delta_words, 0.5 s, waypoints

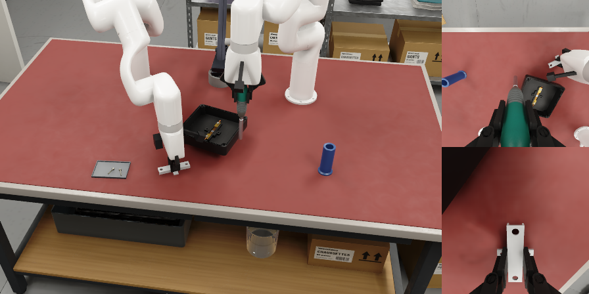R -153 1071 1194, 0 100 0, 32 0 -95, 22. L 62 808 1201, 0 100 0, -99 0 15, 30. Camera 1869, 0 64 76, 100 0 0

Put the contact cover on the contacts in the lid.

R right 28 up 72 away 35 ccw 10 close 22 L up 1 close 30
